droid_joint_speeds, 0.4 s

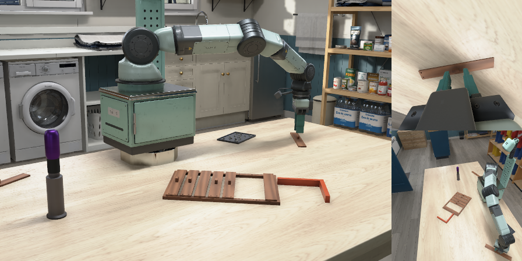R joints -62 82 41 50 -48 61 48, 143 602 807, 1 0 -100, 76 -65 0, 32. Camera 1345 -840 1243, -77 59 -24, 61 79 1

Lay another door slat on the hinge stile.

[-0.01, 0.02, -0.01, -0.02, 0.00, 0.00, 0.00, 0.70]
